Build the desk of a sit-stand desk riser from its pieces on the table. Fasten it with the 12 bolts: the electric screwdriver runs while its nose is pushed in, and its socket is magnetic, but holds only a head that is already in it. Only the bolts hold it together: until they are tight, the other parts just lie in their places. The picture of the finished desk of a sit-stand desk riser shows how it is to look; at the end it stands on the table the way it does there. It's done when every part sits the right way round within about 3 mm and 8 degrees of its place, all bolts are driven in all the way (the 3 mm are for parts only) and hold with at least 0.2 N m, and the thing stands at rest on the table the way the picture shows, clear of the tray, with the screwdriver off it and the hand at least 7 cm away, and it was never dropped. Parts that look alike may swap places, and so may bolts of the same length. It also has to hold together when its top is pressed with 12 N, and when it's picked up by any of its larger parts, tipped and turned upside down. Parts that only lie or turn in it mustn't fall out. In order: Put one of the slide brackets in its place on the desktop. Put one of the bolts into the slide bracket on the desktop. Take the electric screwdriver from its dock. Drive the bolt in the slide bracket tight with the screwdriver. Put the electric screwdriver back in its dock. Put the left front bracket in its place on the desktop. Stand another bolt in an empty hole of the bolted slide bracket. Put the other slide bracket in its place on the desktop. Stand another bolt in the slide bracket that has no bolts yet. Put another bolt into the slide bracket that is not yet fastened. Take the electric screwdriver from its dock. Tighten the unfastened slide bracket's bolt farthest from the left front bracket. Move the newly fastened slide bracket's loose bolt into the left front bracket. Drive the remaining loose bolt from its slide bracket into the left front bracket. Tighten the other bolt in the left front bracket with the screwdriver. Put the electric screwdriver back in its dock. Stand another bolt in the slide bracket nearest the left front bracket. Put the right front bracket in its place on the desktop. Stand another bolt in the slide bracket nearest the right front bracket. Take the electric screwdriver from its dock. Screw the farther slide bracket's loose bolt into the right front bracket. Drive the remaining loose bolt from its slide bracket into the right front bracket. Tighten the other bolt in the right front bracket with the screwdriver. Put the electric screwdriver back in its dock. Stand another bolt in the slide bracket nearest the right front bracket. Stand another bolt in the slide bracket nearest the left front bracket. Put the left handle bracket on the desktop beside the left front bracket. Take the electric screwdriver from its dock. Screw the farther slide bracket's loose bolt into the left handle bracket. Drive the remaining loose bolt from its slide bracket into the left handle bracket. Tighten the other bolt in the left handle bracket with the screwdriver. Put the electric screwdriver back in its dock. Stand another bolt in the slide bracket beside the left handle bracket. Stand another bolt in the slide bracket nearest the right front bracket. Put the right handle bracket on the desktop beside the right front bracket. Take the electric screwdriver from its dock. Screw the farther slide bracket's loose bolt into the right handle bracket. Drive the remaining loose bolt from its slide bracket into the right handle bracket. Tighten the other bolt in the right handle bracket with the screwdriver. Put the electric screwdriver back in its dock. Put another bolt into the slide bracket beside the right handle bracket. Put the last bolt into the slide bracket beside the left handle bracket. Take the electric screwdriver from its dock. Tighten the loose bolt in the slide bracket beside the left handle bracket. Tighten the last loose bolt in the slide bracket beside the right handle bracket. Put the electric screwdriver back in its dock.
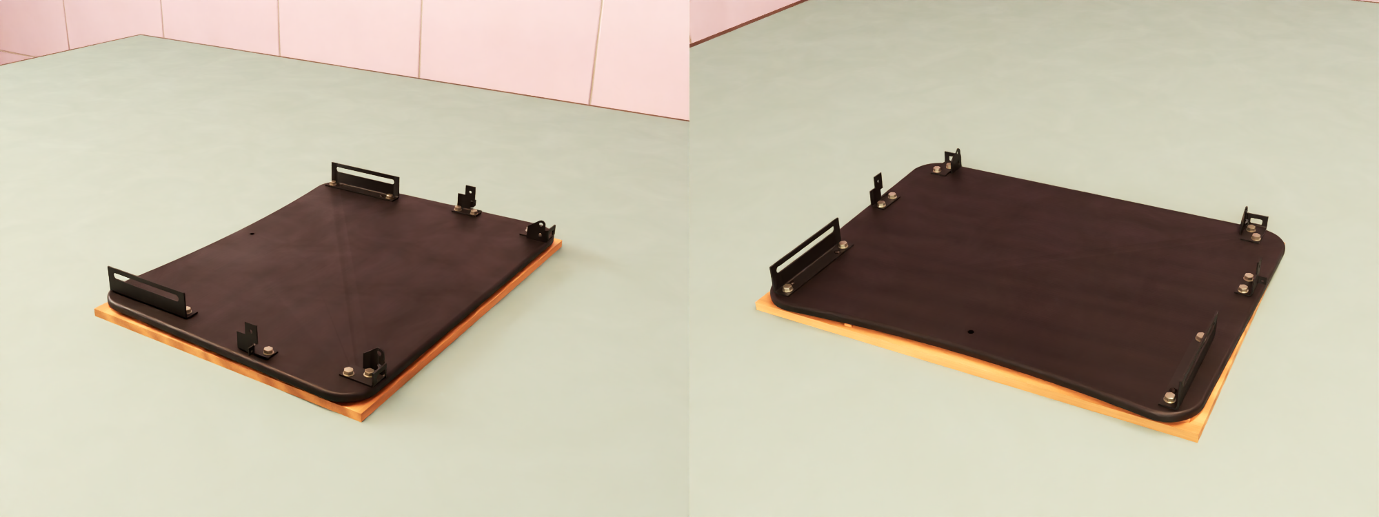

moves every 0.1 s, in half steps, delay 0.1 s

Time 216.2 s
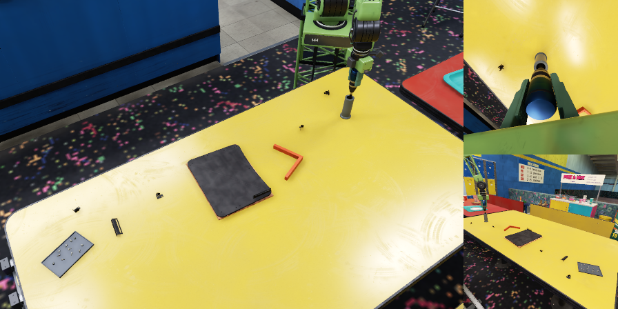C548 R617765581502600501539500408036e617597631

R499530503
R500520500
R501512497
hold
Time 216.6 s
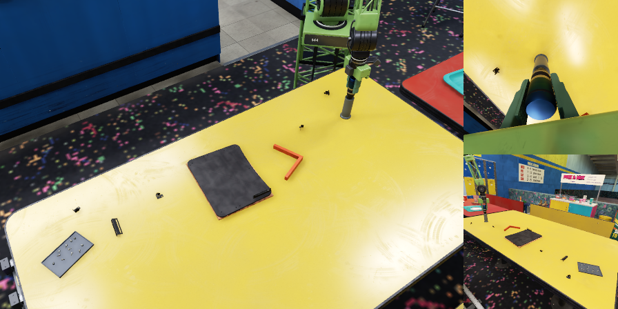C548 R617773581502600501539500408036e617602623

hold
R501500502
hold
R503500501
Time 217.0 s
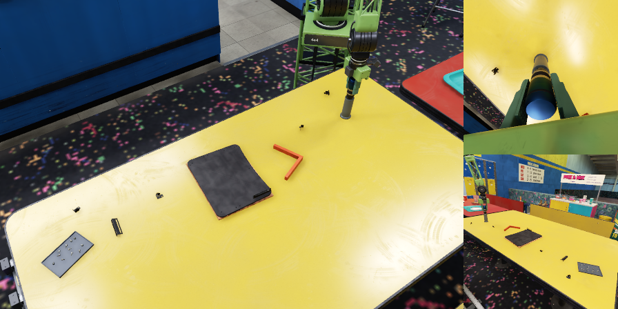C548 R617773581501600501539500408036e617603623

R503500501502500499500
hold
hold
hold
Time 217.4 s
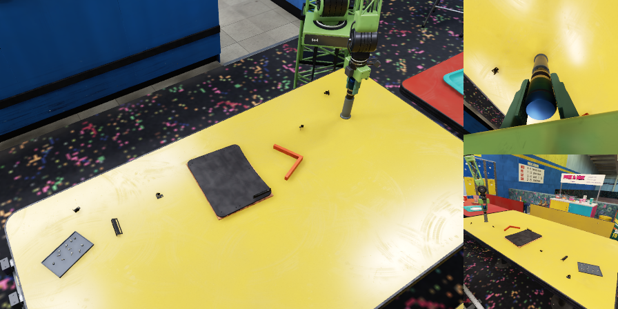C548 R617773581501600501539501408036e617603623

hold
R503502501501500497515
R503502501502500499514
hold
hold
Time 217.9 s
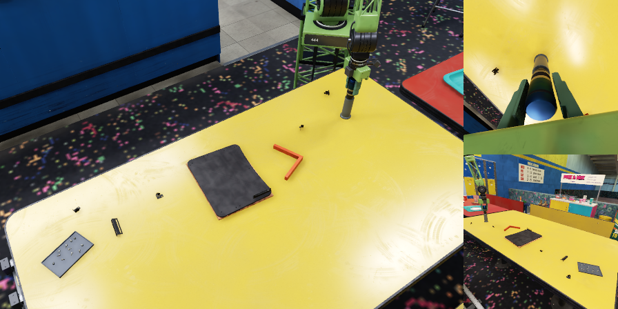C548 R617774581502600502539501408050e617603622

R498500501499500498500
R500500500
hold
hold
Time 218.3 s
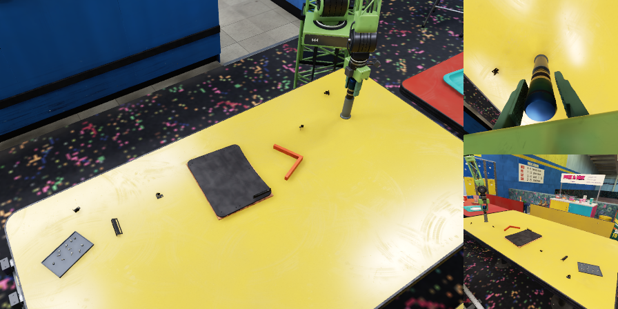C548 R617774581502600501539500408050e617603622

hold
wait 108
R500494500500500500505
R500480500
R497460499500500500507
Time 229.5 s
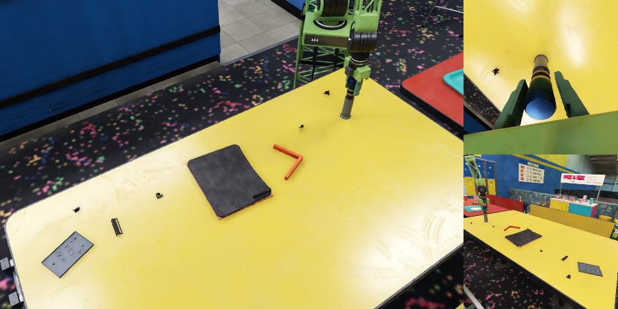C548 R617773581502600502539501408055e617603623

R497440499
R498424501500500500503
R499416503
R498414501
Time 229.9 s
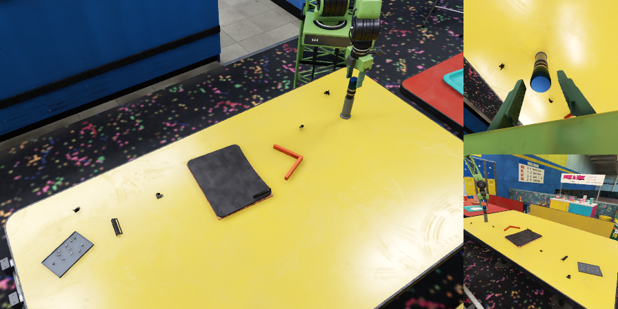C548 R617759581502600501539500408060e616595634

R501420497
R501432497
R501450497
R500466500
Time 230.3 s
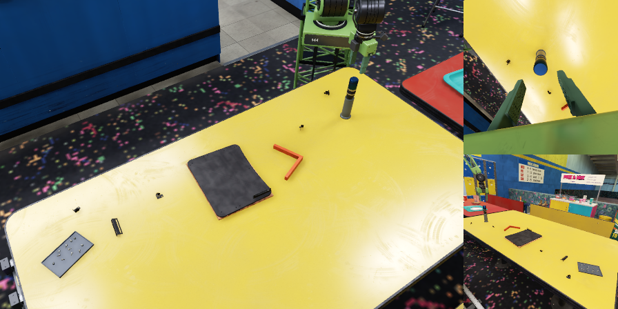C548 R617743581502600501539500408060e617587649

R500484500
hold
hold
hold
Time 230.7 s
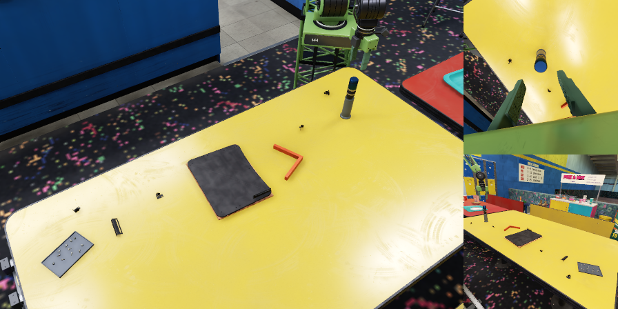C548 R616740581502600501539501408060e617586652

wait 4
B501498499
B507492495
B518482489
B528472482
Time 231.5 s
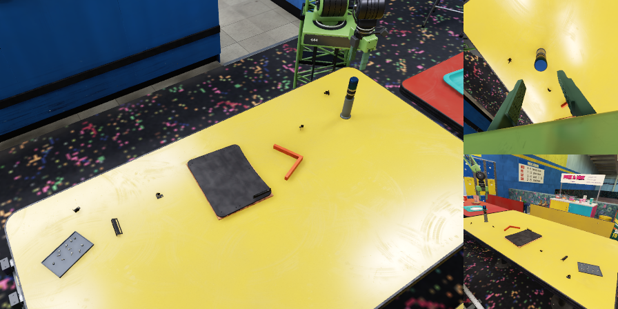C548 R614739580502600501539500408060e615586651

B535464477
B540460474
B543459473
B543461473
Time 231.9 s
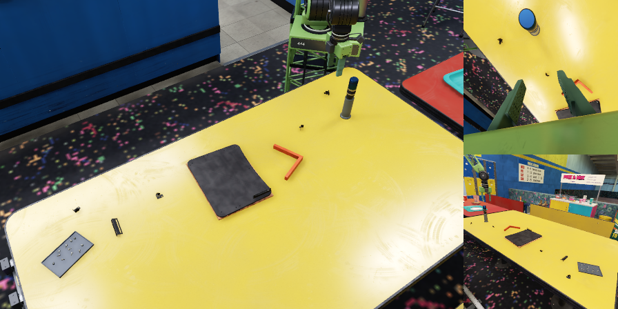C548 R587739570502600501533500405060e592586641

B540465475
B534471479
B526480485
B514489492
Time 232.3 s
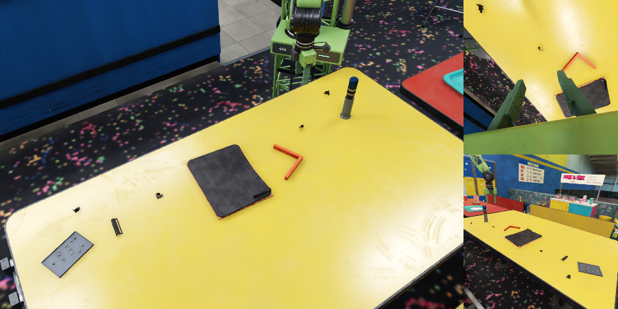C548 R555740559503600501525500403060e566586630

hold
hold
hold
hold
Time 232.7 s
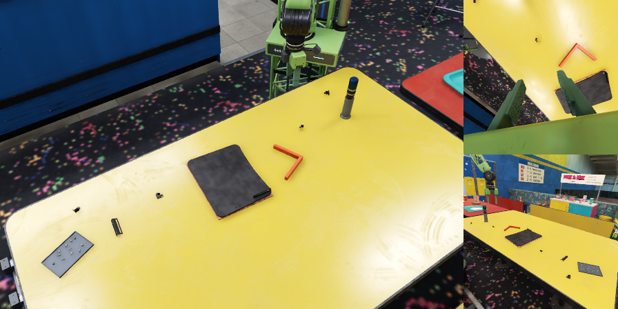C548 R550739557503600501524500403060e561586628

hold
hold
hold
hold
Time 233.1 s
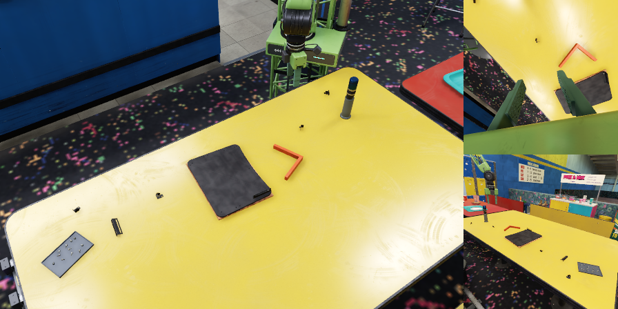C548 R550740557502600501524500403060e561586628

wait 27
R498500501500500500503
R488506493500500500503
R474512483498498501493
R455522471499498503500
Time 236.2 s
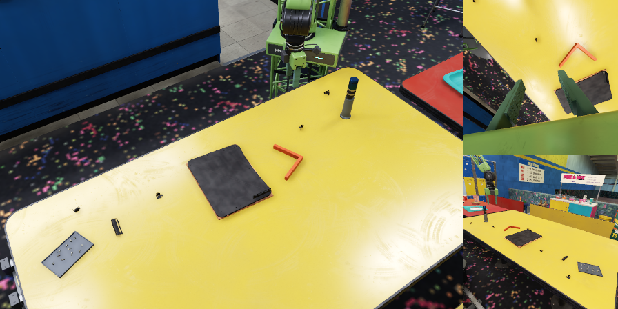C548 R549740557502600501524500403063e561586627

R438528463500498504495
R427534453498496505500
R425534449498496505497
R425532449498496505500
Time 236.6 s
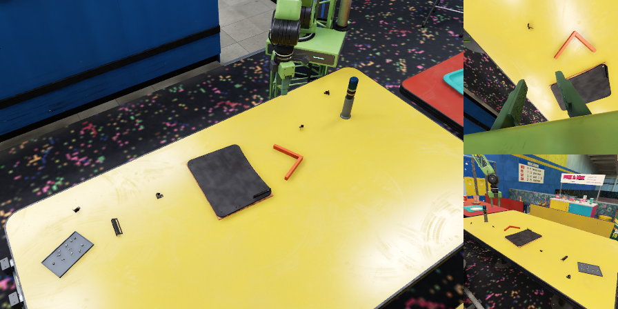C548 R536746549500600500526500404054e554591618

R422532449498496505497
R422534449495496504500
R422536449496496506497
R423536450498496505500
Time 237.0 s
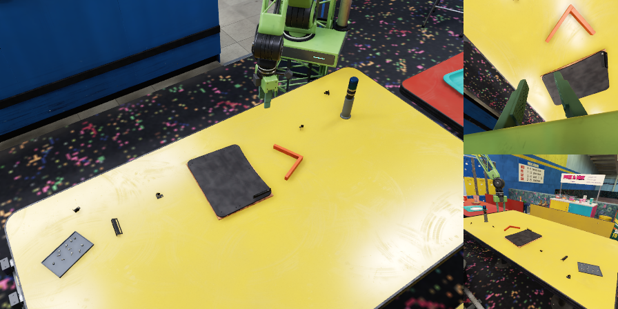C548 R520753538497600499529500404048e544599607

R424536452498496505496
R422536453496496506500
R420536449496496506497
R421536447498496505500
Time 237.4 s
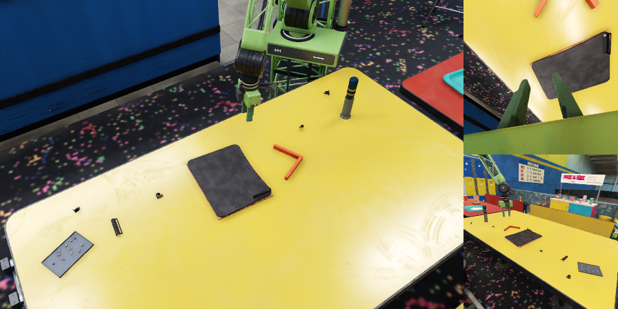C548 R503761528493600497532500405042e534608597

R424536448498496505497
R427536449498496505500
R425536449496496506497
R424538448
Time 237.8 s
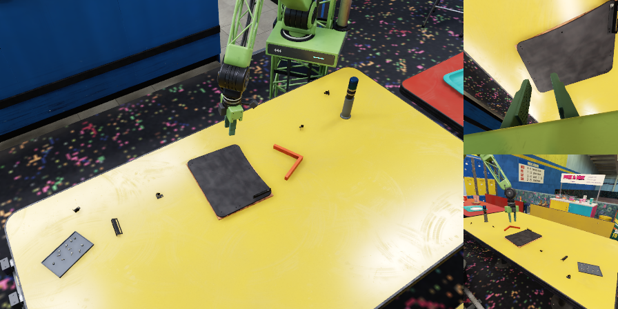C548 R486768517490599496535500406036e524619588

R424536448498496505500
R422538449498496505500
R423536450496496506500
R425536449496496506500
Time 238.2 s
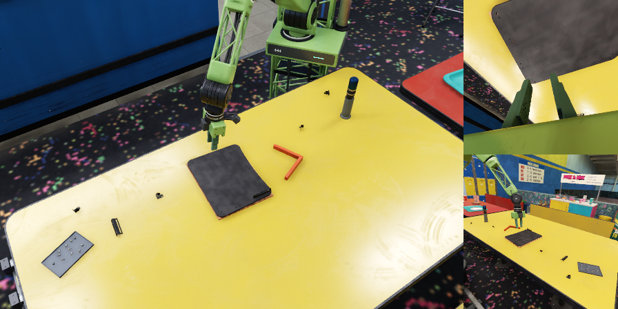C548 R469777505487599495538500407034e514631580

R427536449498496505500
R427538449498496505500
R424538448498496505500
R422538449498496505500
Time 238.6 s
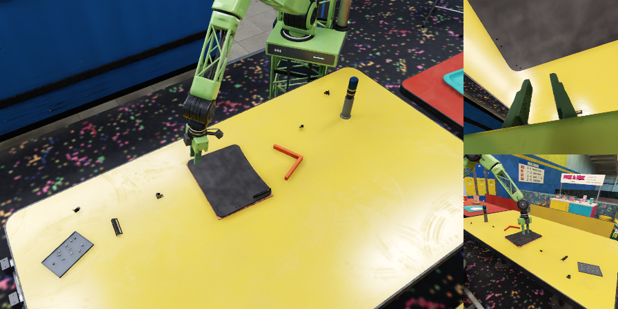C548 R453785495484599493540500409034e505644574

R422538449495496504500
R426536451495496504500
R427536455498496505500
R434536459498496505500
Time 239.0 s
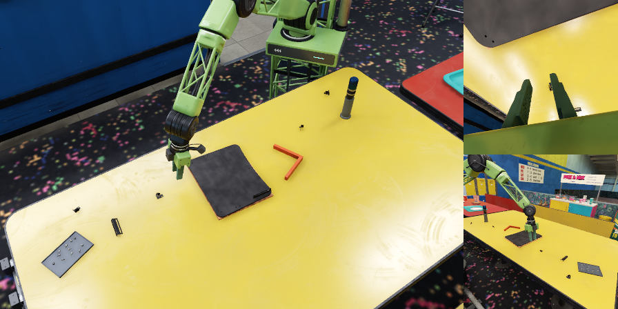C548 R436793484482598491543500410034e495660568

R442530463
R457522470497498504500
R472516478
R486508489
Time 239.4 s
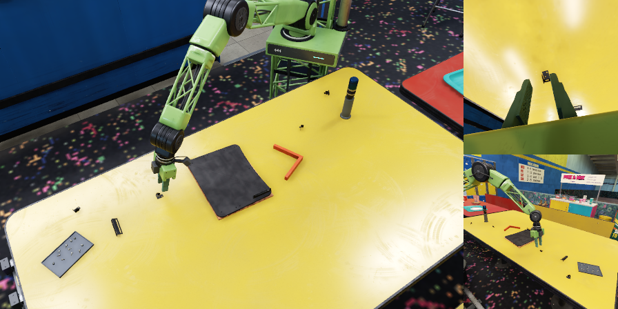C548 R424799476480597491545501411034e489674564

hold
hold
hold
hold
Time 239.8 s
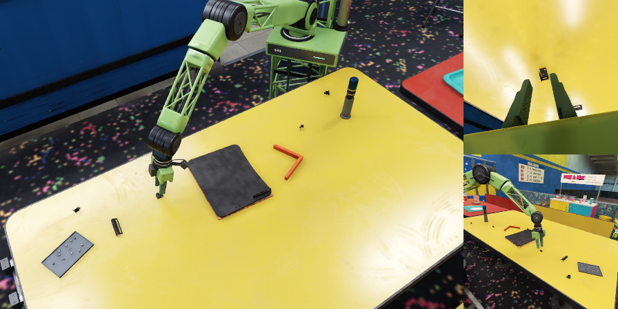C548 R422800475479597490545501411034e488676563

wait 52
R497506499500498500486
R496514500
R494524501500498500476
R493528499
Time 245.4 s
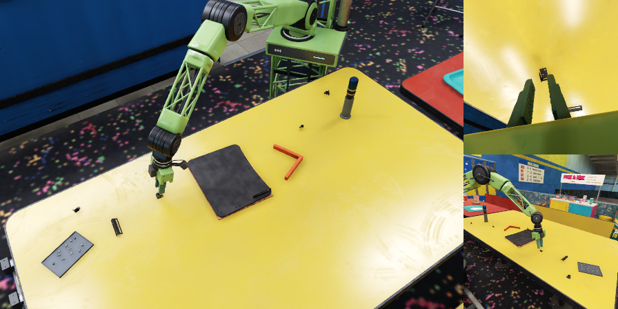C548 R421802475479597490546501411019e487677563

R495526498500498500500
R497520499
R497510499
hold
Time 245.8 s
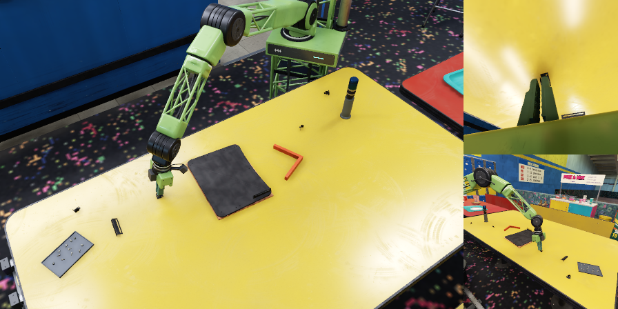C548 R420807474479597490547501412006e486681562

R500502500
R500500500500500500494
hold
hold
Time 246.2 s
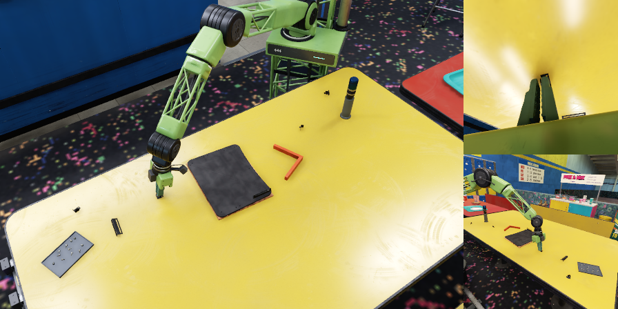C548 R420808474479597489547501412005e486681562

hold
hold
hold
hold
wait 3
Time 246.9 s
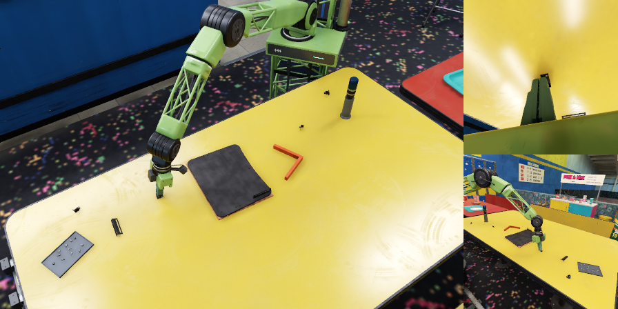C548 R420808474479597490547501412000e486681562

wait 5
R502496499
R504484498
R512468497
R534456493498500501500
R555452485
